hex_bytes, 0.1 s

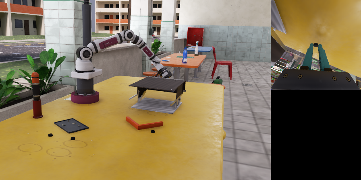R 285 393 1654, 56 77 -31, 14 28 95, 16. Camera 1193, 1 23 97, 100 -3 0

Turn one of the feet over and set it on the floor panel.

81C8127E4803816711E18
